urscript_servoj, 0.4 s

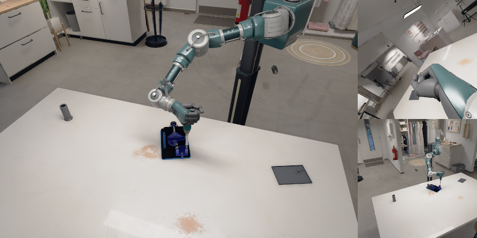R joints 105 130 -135 50 10 91 144, 87 -632 268, 64 76 -11, 76 -64 2, 0, tips 35 65 102, 20 41 65, 5 36 69, -9 31 66, -21 29 65. Torso joints 766. Base. Camera 549 -1209 886, -55 51 -66, 68 73 0
servoj([1.8271, 2.2767, -2.3532, 0.8671, 0.1731, 1.5827, 2.5054])
rq_move(255)
set_thumb([0.035, 0.065, 0.102])
set_index([0.020, 0.041, 0.065])
set_middle([0.005, 0.036, 0.069])
set_ring([-0.009, 0.031, 0.066])
set_little([-0.021, 0.029, 0.065])
set_torso([0.766])
set_base([0.000, 0.000, 0.0000])

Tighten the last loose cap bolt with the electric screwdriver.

servoj([1.8406, 2.2732, -2.3615, 0.8531, 0.1684, 1.5871, 2.4939])
set_thumb([0.035, 0.065, 0.101])
set_index([0.019, 0.047, 0.058])
set_middle([0.005, 0.043, 0.056])
set_ring([-0.011, 0.043, 0.052])
set_little([-0.022, 0.039, 0.048])
set_base([0.000, 0.000, 0.0003])
